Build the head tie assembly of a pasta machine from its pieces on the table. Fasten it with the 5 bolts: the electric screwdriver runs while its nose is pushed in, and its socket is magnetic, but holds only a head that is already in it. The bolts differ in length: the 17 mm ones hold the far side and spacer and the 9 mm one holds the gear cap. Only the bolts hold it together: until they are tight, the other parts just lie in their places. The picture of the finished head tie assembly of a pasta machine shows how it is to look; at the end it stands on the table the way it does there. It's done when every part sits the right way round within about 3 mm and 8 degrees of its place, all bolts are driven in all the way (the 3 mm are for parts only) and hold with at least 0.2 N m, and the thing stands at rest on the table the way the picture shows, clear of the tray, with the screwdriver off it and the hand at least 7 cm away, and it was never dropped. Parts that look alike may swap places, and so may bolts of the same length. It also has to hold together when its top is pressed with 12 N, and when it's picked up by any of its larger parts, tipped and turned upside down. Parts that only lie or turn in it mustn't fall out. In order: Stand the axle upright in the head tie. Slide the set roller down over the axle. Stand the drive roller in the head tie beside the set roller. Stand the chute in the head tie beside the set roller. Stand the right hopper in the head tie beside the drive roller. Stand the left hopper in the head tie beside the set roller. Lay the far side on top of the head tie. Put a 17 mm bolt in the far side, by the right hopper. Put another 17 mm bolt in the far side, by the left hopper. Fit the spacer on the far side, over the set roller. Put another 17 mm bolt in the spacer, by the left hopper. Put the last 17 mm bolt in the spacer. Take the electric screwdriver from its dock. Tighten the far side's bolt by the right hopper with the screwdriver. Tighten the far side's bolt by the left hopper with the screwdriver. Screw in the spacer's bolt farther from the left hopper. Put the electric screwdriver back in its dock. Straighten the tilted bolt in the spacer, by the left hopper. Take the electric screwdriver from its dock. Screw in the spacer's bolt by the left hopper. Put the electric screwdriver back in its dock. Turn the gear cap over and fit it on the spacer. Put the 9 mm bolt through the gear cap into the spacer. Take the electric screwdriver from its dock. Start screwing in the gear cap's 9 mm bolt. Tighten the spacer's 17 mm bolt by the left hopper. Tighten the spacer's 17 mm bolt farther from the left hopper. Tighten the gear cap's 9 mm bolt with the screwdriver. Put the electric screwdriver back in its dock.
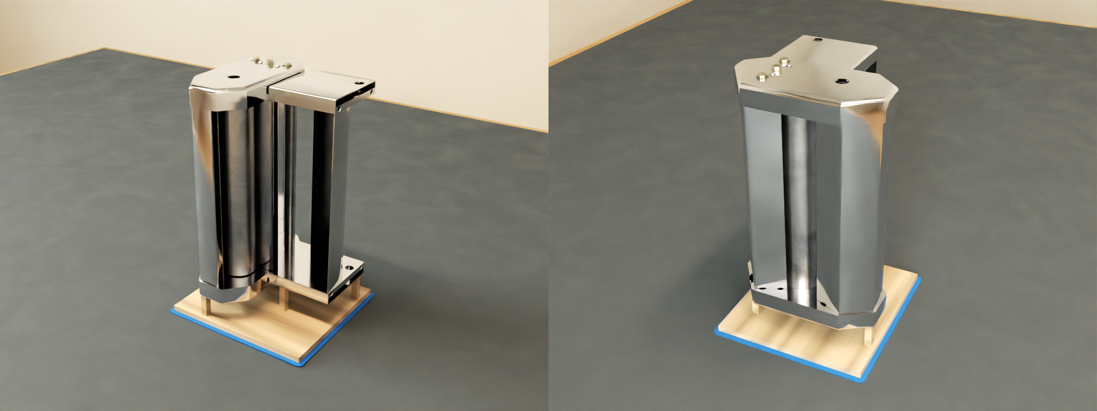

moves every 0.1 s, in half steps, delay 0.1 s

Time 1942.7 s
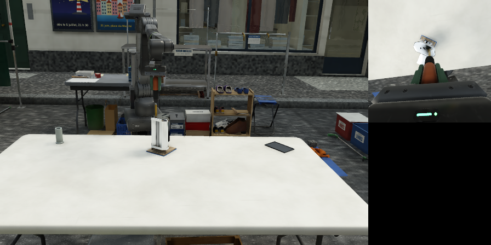C518 R465597698501600501400501503030e446515786

hold
hold
hold
hold
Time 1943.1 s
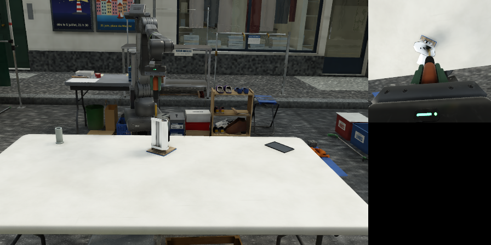C518 R465597698501600501400501503030e446515786

hold
hold
hold
hold
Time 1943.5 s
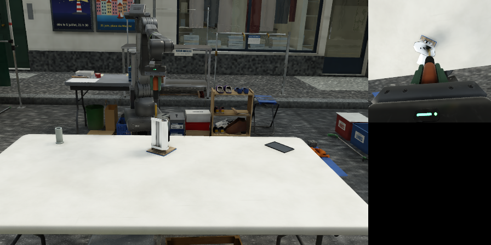C518 R465597698501600501400501503030e446515786

hold
hold
hold
hold
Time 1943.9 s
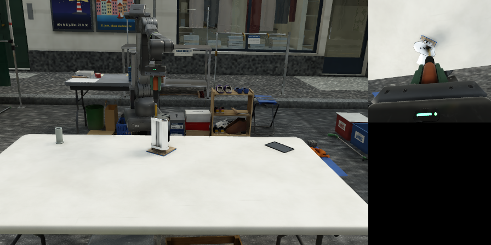C518 R465597698501600501400501503030e446515786

hold
hold
hold
hold
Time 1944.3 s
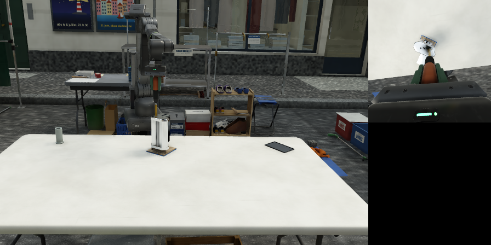C518 R465597698501600501400501503030e446515786

hold
hold
hold
hold
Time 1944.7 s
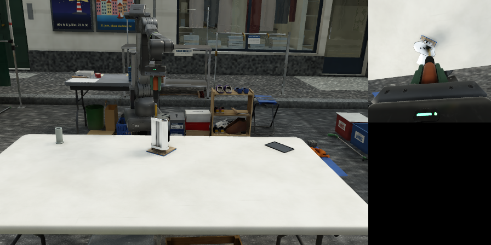C518 R465597698501600501400501503030e446515786

hold
hold
hold
hold
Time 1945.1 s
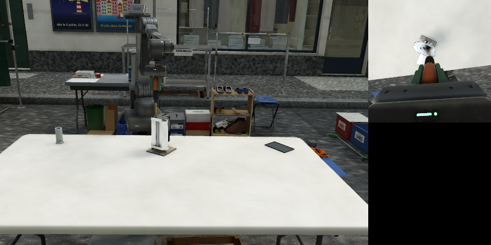C518 R465597698501600501400501503030e446515786

hold
hold
hold
hold
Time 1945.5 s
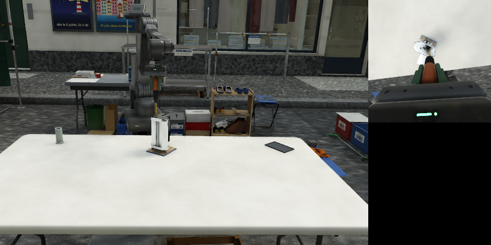C518 R465597698501600501400501503030e446515786

hold
hold
hold
hold
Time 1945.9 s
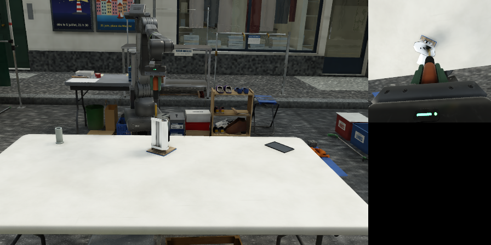C518 R465597698501600501400501503030e446515786

hold
hold
hold
hold
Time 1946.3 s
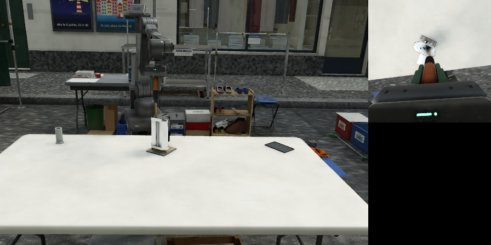C518 R465597698501600501400501503030e446515786

hold
hold
hold
hold
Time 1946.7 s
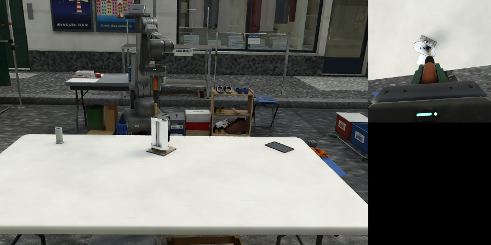C518 R465597698501600501400501503030e446515786

hold
hold
hold
hold
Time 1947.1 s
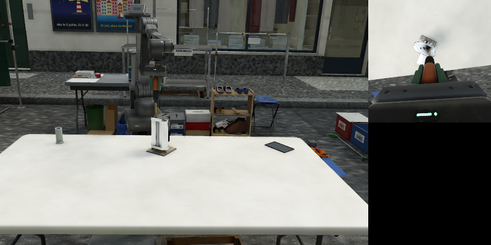C518 R465597698501600501400501503030e446515786

hold
hold
hold
hold
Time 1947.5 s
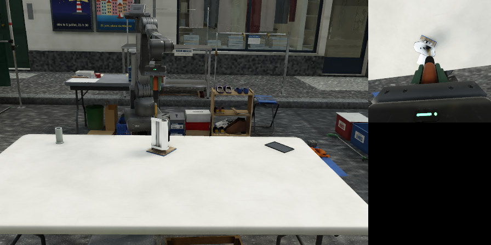C518 R465597698501600501400501503030e446515786

hold
hold
hold
hold
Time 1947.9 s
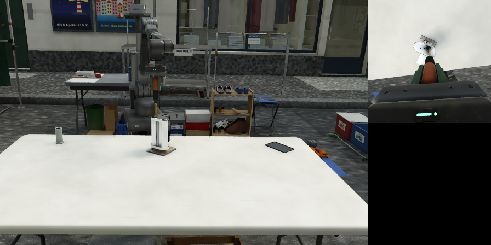C518 R465597698501600501400501503030e446515786

hold
hold
hold
hold
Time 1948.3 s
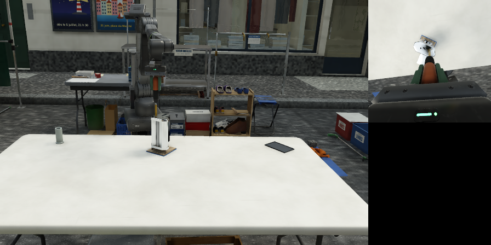C518 R465597698501600501400501503030e446515786

hold
hold
hold
hold
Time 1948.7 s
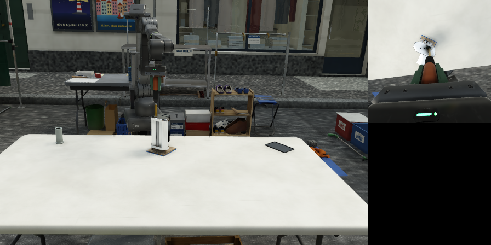C518 R465597698501600501400501503030e446515786

hold
hold
hold
hold
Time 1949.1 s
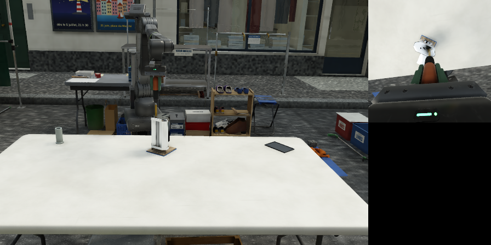C518 R465597698501600501400501503030e446515786

hold
hold
hold
hold
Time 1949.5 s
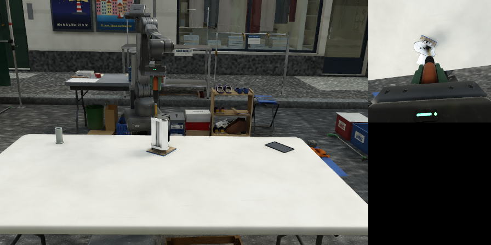C518 R465597698501600501400501503030e446515786

hold
hold
hold
hold
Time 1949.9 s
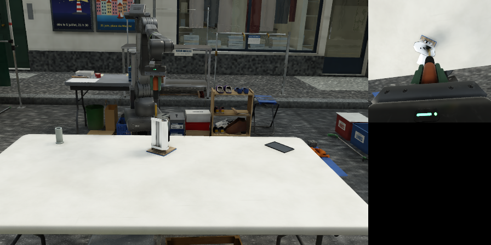C518 R465597698501600501400501503030e446515786

hold
R498498502
R498488500
R498478498
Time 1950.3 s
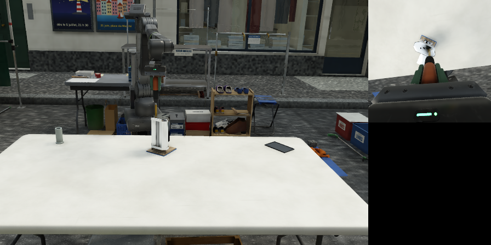C518 R465597698501600501400501503030e446515786

R491478491500500502500
R485488483
R487502485
R494512494
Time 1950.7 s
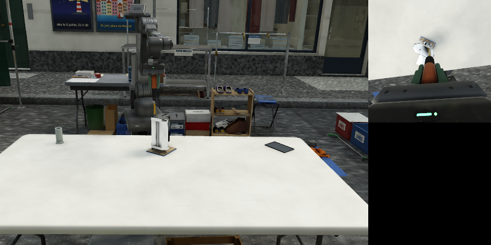C518 R463594695500600501400500503030e446515784

hold
hold
hold
R500498502
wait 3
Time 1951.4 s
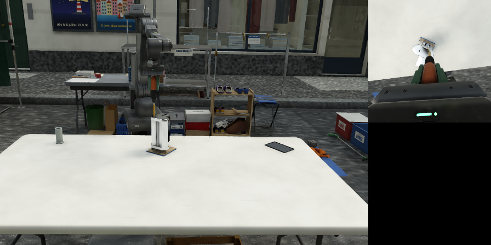C518 R462596695500600501400500503030e446515783

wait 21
R498498504
R498500504
R500502504
R500502504
R500502504
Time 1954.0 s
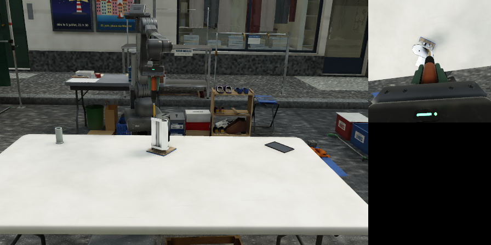C518 R463596695500600501400500503030e446515783

hold
hold
hold
hold
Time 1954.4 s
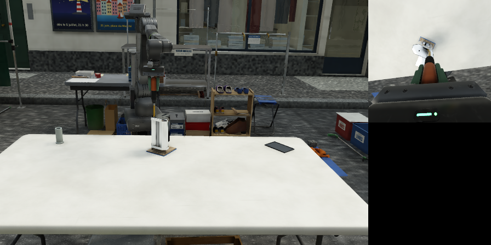C518 R463597695500600501400500503030e446515783

hold
hold
hold
hold
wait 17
